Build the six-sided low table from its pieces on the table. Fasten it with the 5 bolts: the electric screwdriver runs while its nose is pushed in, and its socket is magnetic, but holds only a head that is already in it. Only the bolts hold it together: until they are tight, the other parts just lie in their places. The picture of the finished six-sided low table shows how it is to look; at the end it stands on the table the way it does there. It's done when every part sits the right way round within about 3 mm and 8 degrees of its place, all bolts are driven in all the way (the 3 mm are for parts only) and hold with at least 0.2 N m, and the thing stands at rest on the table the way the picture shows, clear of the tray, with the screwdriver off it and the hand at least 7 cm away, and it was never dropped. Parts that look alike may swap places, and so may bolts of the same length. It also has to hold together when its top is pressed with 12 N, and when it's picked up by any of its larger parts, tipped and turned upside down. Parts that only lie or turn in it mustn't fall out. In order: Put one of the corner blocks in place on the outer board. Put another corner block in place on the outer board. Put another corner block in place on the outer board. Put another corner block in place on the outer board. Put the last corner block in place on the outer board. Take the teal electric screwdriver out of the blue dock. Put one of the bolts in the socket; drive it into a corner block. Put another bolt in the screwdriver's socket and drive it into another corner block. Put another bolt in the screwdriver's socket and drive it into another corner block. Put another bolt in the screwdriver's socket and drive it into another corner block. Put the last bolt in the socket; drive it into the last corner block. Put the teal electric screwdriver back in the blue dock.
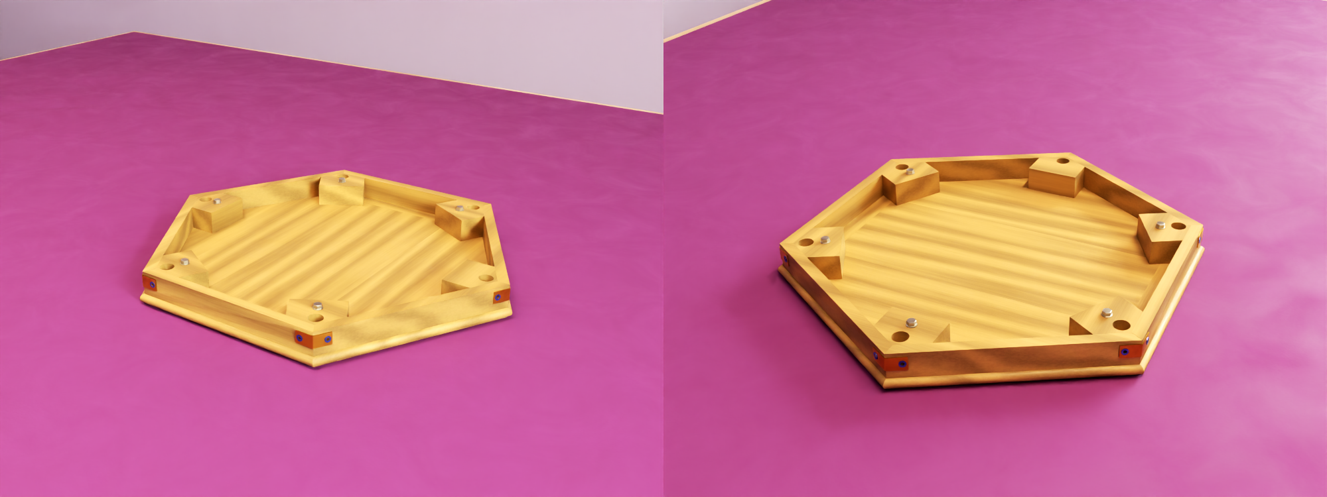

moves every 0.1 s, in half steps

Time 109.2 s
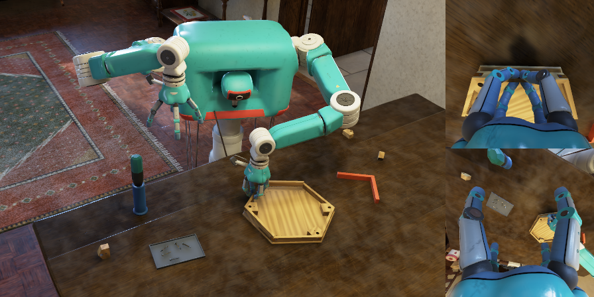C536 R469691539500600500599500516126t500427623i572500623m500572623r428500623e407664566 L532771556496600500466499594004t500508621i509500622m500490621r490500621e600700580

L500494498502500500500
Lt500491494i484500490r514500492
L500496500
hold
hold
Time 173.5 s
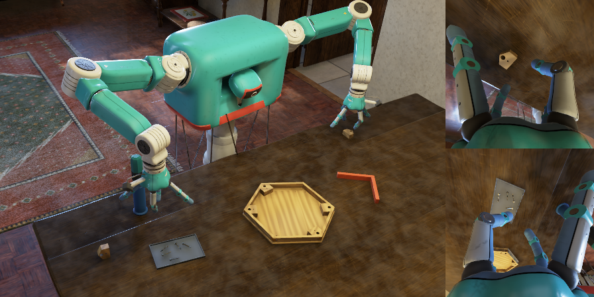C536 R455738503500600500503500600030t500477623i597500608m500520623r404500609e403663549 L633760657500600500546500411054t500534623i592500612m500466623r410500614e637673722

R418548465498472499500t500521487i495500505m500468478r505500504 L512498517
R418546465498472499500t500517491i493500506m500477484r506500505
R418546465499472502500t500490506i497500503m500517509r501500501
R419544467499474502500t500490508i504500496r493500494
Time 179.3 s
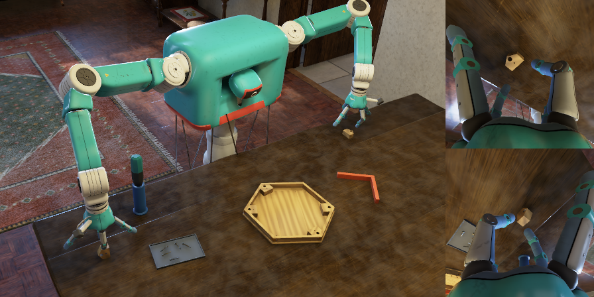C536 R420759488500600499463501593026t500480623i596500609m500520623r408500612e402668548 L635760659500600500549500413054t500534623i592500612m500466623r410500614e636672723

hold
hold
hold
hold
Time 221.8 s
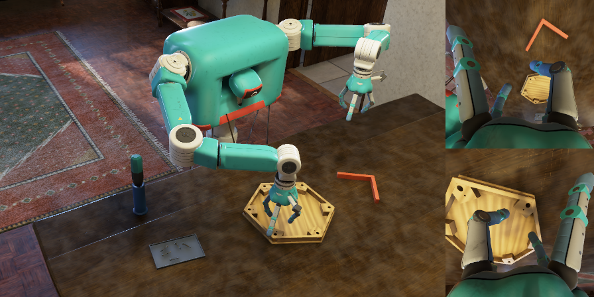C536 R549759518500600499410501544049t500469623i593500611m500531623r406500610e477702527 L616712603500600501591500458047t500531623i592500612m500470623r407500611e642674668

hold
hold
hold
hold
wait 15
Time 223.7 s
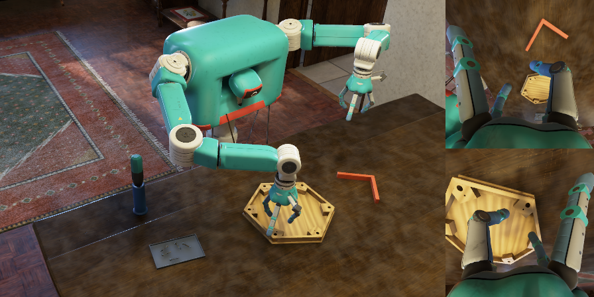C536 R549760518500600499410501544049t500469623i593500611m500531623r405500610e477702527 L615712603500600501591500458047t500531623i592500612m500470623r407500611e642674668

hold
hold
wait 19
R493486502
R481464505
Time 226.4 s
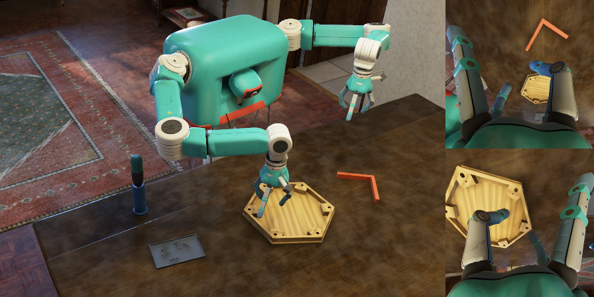C536 R540742520501600498410501544049t500469623i593500611m500531623r405500610e468695524 L615712603500600501591501458047t500531623i592500612m500470623r407500611e642674668

R462418513
R460418514
R456418516
R457420519e463444499
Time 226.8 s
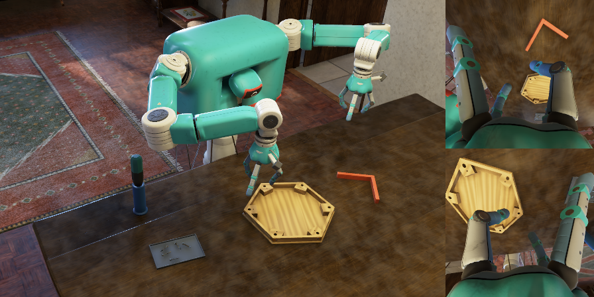C536 R531724523500600499410501544049t500469623i593500611m500531623r405500610e461686523 L615712603500600501591501458047t500531623i592500612m500470623r407500611e643674668

R461426517502500501500
R466434514e469444504
R471446510 Le500500500
R478452508e481462505
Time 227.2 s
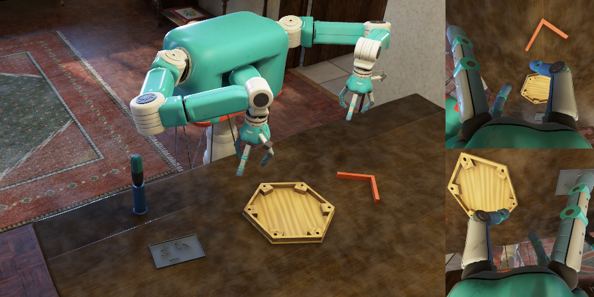C536 R525712526500600499410501545049t500469623i593500611m500531623r405500610e454674523 L615712603500600501591500458047t500531623i592500612m500470623r407500611e643672669

R484470508
hold
R498492503
hold
hold
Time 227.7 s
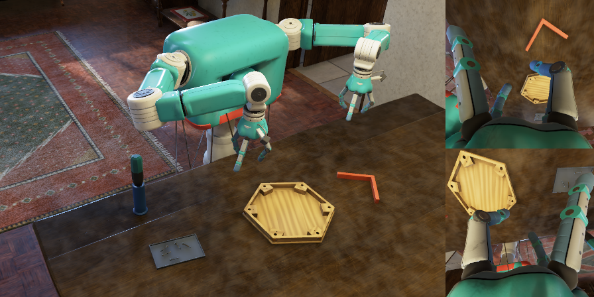C536 R523708527500600500410500545049t500469623i593500611m500531623r405500610e452671524 L615712603500600501591500458047t500531623i592500612m500470623r407500611e643674668

hold
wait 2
B498500500
B489500500
B474500500
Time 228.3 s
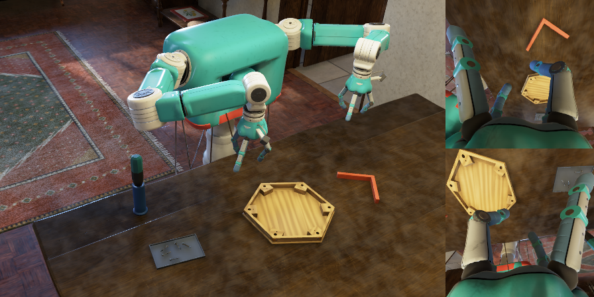C536 R522709527500600500410500544049t500469623i593500611m500531623r405500610e451671525 L615713603500600501591501458047t500531623i592500612m500470623r407500611e641674670

B462500499
R491492508 L492492507 B458500498
B462500498
B473500498
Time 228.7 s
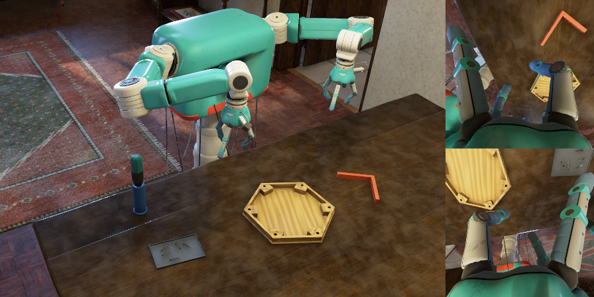C536 R510708542500600499410500544049t500469623i593500611m500531623r405500610e440671538 L603712618500600500591500458047t500531623i592500612m500470623r407500611e631673683

hold
R498500496500502500500 L502500494500502500500 B497500493
R491500495 L498500486500504500500 B498500485
R474496500500504500500 L487496485500506500500 B498500477
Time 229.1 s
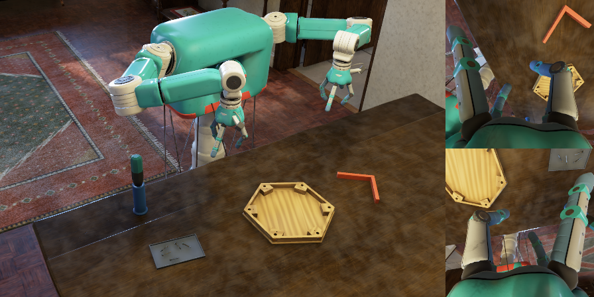C536 R506709543500600500412500547049t500469623i593500611m500531623r405500610e434671542 L601713616500600501589501454047t500531623i592500612m500470623r407500611e629674682

R466492502501506498500 L481492483500506500500 B499499470
R467496498500508500500 L483496475500506500500 B499498462
R467500494500508500500 L483500469500506500500 B499497453
R465498499500508500500 L478498471498508499500 B499496445
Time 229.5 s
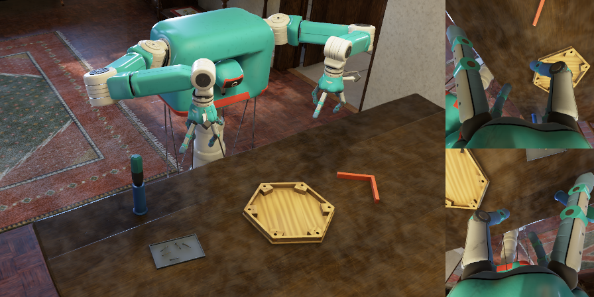C536 R484709544500600500421500561049t500469623i593500611m500531623r405500610e414670553 L590713601500600501581501441047t500531623i592500612m500470623r407500611e627674661

R464496502500506500500 L477496477498508499500 B498494441
R468496501500506500500 L479496480500506500500 B497492435
R470498503500506500500 L477496482500504500500 B497490428
R468498504500506500500 L473496482500504500500 B497488423
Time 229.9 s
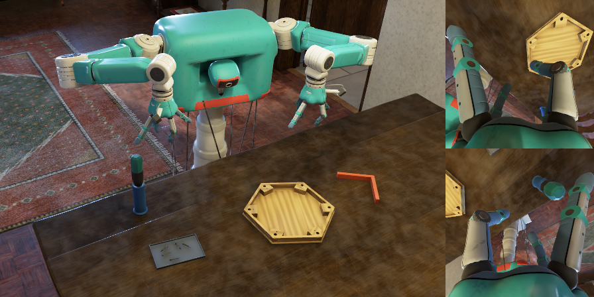C536 R455709551500600500438500578049t500469623i593500611m500531623r405500610e388670576 L571712581500600501564500423047t500531623i592500612m500470623r407500611e620674632

R469496504 L474498484500504500500 B497485421
R475496507500502500500 L478498491500504500500 B498483418
R478498505500502500500 L481496493 B498480416
R481498505500502500500 L481496495500502500500 B499477416
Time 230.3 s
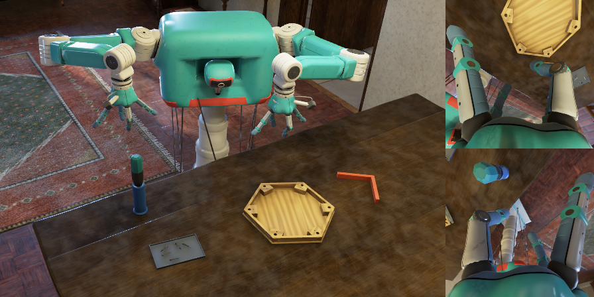C536 R425709567500600500459500591049t500469623i593500611m500531623r405500610e368669609 L545712566500600501543501410047t500531623i592500612m500470623r407500611e605674604

R483496504500502500500 L484496498498502500500 B500475414
R484496503 L484498501 B501472419
R496498496500498500500 L498498504500498500500 B502470428
R507496487500496500500 L511498507500496500500 B502467435
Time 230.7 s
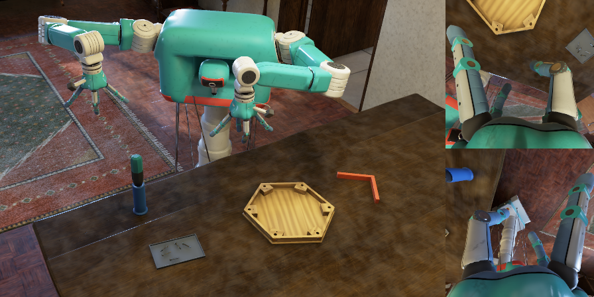C536 R399708590500600500485500599049t500469623i593500611m500531623r405500610e357668647 L515712558501600500517500401047t500531623i592500612m500470623r407500611e583674577

R509498478500494500500 L517498506500494500500 B502464447
R511498475500492500500 L520498506500492502500 B501462449
R506496484500494500500 L512496507500494500500 B501460454
R504496486500496500500 L512496505500494500500 B500458461
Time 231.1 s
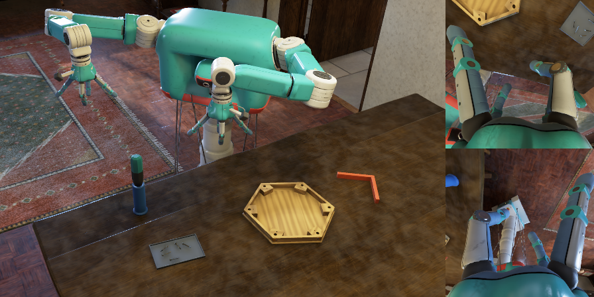C536 R389709602500600500497500600049t500469623i593500611m500531623r405500610e357670665 L500712556500600500505500400047t500531623i592500612m500470623r407500611e570674562

R503496484501496502500 L512496504 B500456467
R507496485501494502500 L517496505500496500500 B500455471
R506496487500494500500 L515496505500494500500 B500453481
R509500476500492500500 L522498501500492500500 B500452492
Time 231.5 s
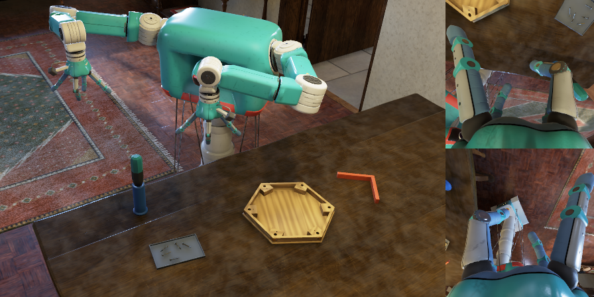C536 R384709608500600500503500600049t500469623i593500611m500531623r405500610e358670673 L492712555501600500500500400047t500531623i592500612m500470623r407500611e563674555

R517496473500492500500 L530496504500492500500 B501452496
R515496480500494500500 L525496506500494500500 B510451501
R507498481498496501500 L517498503500494500500 B525451511
R507502468500494500500 L518502491502494499500 B538452518
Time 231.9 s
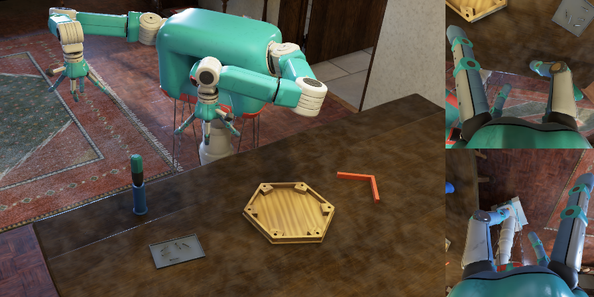C536 R382708603499600499502501600049t500469623i593500611m500531623r405500610e357671667 L491712552500600499501499400047t500531623i592500612m500470623r407500611e561674547

R512500465502494499500 L523502487502494499500 B546453520
R513498480500496500500 L521498497 B547454521
R511494495498496501500 L514494506500498500500 B543454522
R508494498 L512494505500498500500 B532455523
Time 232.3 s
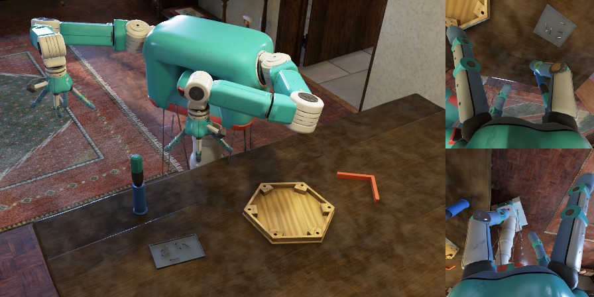C536 R375709579500600500499500600049t500469623i593500611m500531623r405500610e349672645 L485712532500600500503500400047t500531623i592500612m500470623r407500611e556674529

R507496496 L510496502 B517455523
R508494503 L509494505
R508494507 L508494507
R504496505500500500500 L500498500
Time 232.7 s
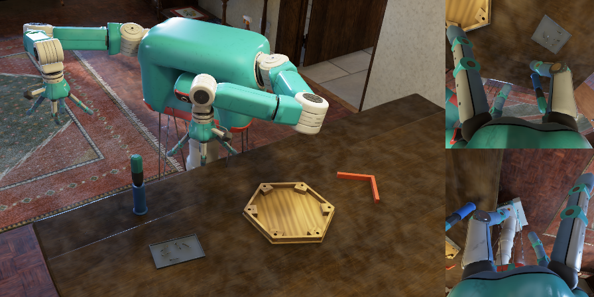C536 R376708571500600500494500600049t500469623i593500611m500531623r405500610e347672634 L489712528501600500508500400047t500531623i592500612m500470623r407500611e560674529

R485500520500506500500 L477500497500506500500
R481500530500508500500 L470496500500508500500
R491496524 L482496504
R500496511500502500500 L496498502500502500500
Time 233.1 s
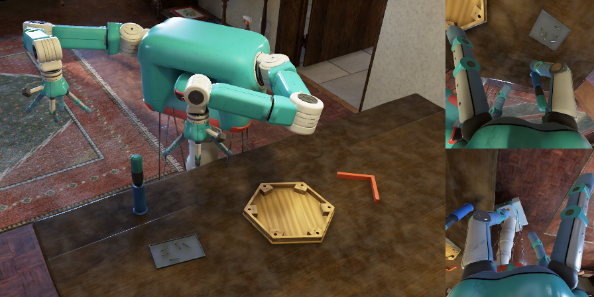C536 R374708574499600500497500600049t500469623i593500611m500531623r405500610e346671639 L485712528500600501505501400047t500531623i592500612m500470623r407500611e556674528

R500498504 L498498501
hold
L502496504 B500500500
hold
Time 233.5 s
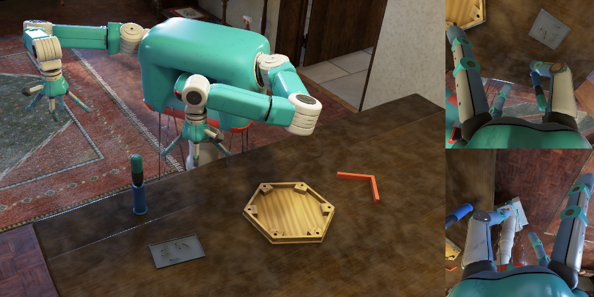C536 R374709575500600500498500600049t500469623i593500611m500531623r405500610e345671639 L484712528501600501504501400047t500531623i592500612m500470623r407500611e555674528

hold
hold
hold
hold
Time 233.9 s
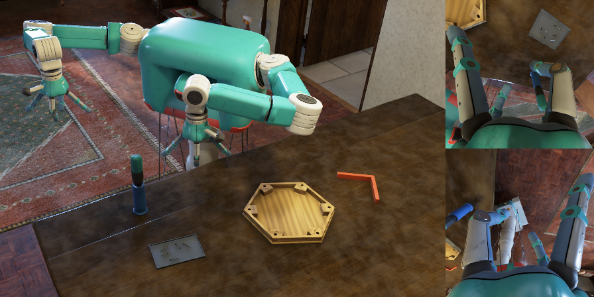C536 R374708575499600500498500600049t500469623i593500611m500531623r405500610e346671639 L485712528500600501504501400047t500531623i592500612m500470623r407500611e555674528

hold
hold
hold
hold
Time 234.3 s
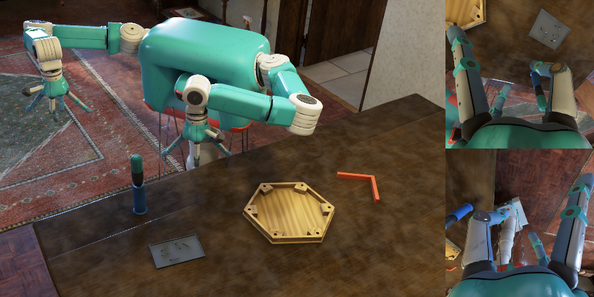C536 R374709575500600500498500600049t500469623i593500611m500531623r405500610e346671640 L485712528500600501504501400047t500531623i592500612m500470623r407500611e555674528

hold
hold
hold
hold
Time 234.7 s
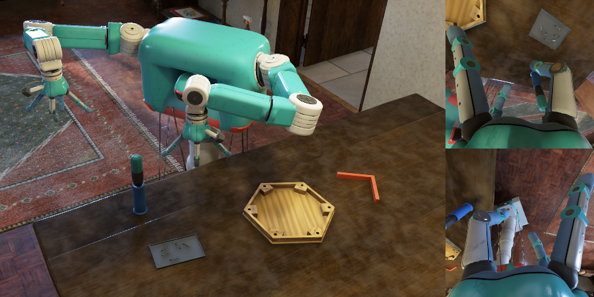C536 R374709575500600500498500600049t500469623i593500611m500531623r405500610e346671640 L485712528501600501504501400047t500531623i592500612m500470623r407500611e555674528

hold
hold
hold
hold
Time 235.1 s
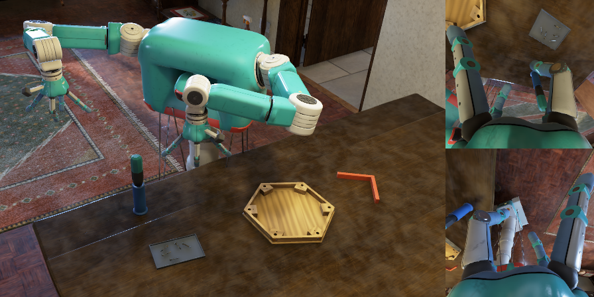C536 R374709575500600500498500600049t500469623i593500611m500531623r405500610e346671640 L485712528501600501504501400047t500531623i592500612m500470623r407500611e555674528

hold
hold
hold
hold
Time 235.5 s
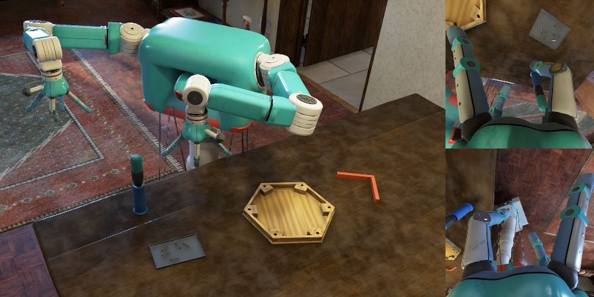C536 R374709575500600500498500600049t500469623i593500611m500531623r405500610e346671640 L485712528501600501504501400047t500531623i592500612m500470623r407500611e555674528

hold
hold
hold
hold
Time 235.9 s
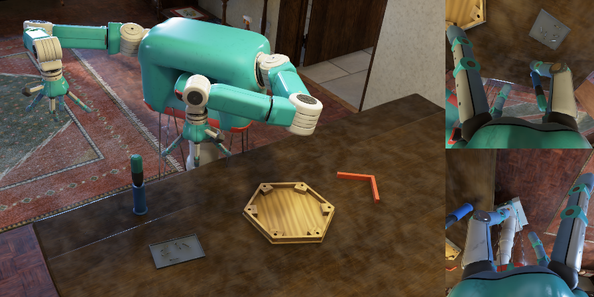C536 R374709575500600500498500600049t500469623i593500611m500531623r405500610e346671640 L485712528501600501504501400047t500531623i592500612m500470623r407500611e555674528

hold
hold
hold
hold
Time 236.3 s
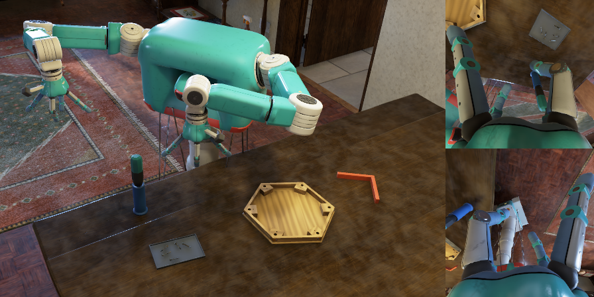C536 R374709575500600500498500600049t500469623i593500611m500531623r405500610e346671640 L485712528501600501504501400047t500531623i592500612m500470623r407500611e555674528

hold
hold
hold
hold
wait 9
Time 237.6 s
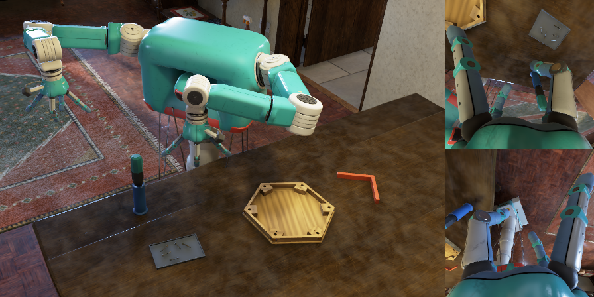C536 R374709575500600500498500600049t500469623i593500611m500531623r405500610e346671640 L485712528501600501504501400047t500531623i592500612m500470623r407500611e555674528

hold
hold
hold
hold
